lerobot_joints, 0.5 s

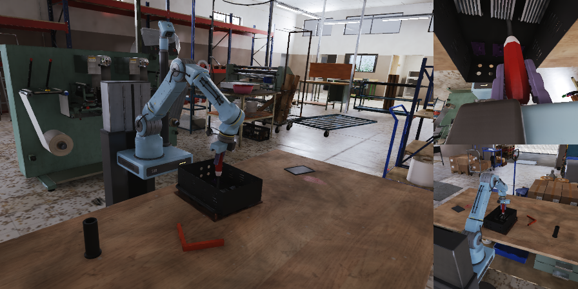R joints -2 39 0 87 -25 78 -33, 590 11 181, -20 -6 -98, 26 -97 0, 27. Torso joints 482. Base. Camera 1338 -778 559, -67 69 -28, 70 71 4
{"j1.pos": -2.1, "j2.pos": 38.7, "j3.pos": 0.0, "j4.pos": 87.0, "j5.pos": -25.0, "j6.pos": 78.1, "j7.pos": -33.2, "grip.pos": 37, "t1.pos": 481.5, "forward.pos": 0.0, "left.pos": 0.0, "turn_left.pos": 0.0}

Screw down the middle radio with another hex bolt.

{"j1.pos": -2.0, "j2.pos": 38.5, "j3.pos": 0.1, "j4.pos": 87.1, "j5.pos": -24.8, "j6.pos": 78.2, "j7.pos": -33.4, "grip.pos": 0, "t1.pos": 481.3, "forward.pos": 0.0, "left.pos": -0.1, "turn_left.pos": 0.0}
